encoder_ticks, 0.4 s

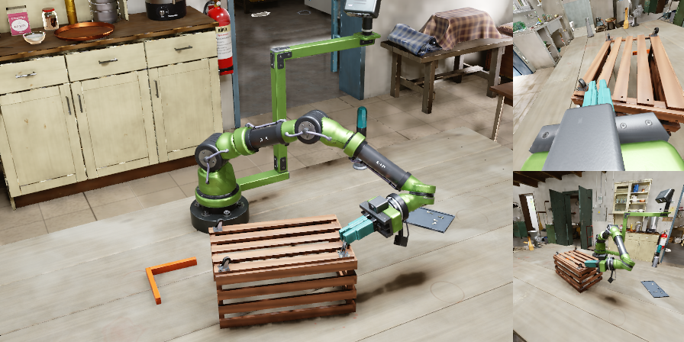R joints -40 62 -7 56 -112 142 70, 469 132 169, 5 -98 -21, -100 -4 -1, 6. Camera 1514 -548 981, -81 36 -46, 42 90 -4
1590,2757,1965,2683,773,3667,2849,6

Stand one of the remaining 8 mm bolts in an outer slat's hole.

1590,2757,1965,2684,773,3667,2850,21
